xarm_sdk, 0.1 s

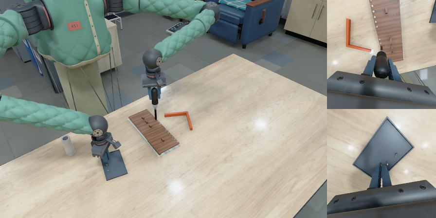R 681 -224 788, 0 1 -100, 61 -79 -1, 6. L 614 111 940, 1 -1 -100, -50 -86 0, 32. Base. Camera 1422 -450 1693, -61 46 -65, 62 78 -2
right.set_servo_cartesian([681.3, -223.6, 788.0, -179.6, -0.5, 37.9])
right.set_gripper_position(47)
left.set_servo_cartesian([614.4, 110.6, 939.7, 179.9, -0.5, -30.3])
left.set_gripper_position(250)
base.move(0.0, 0.0, 0.0)

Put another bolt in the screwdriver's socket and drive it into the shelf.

right.set_servo_cartesian([681.3, -223.8, 788.0, -179.6, -0.5, 37.9])
right.set_gripper_position(62)
left.set_servo_cartesian([614.8, 111.0, 939.5, 179.8, -0.5, -30.3])
left.set_gripper_position(0)
